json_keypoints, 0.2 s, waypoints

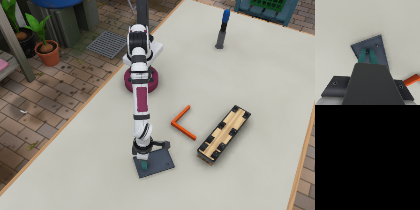R 256 -391 776, 0 0 -100, -39 92 0, 12. Camera 539 -804 1764, -31 55 -78, 87 49 1
{"arm": {"points": [255.6, -391.6, 896.4, 261.9, -406.1, 776.3, 249.3, -376.6, 776.4]}}

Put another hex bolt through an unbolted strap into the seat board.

{"arm": {"points": [255.5, -391.6, 906.4, 263.7, -410.2, 786.3, 247.5, -372.5, 786.4]}}
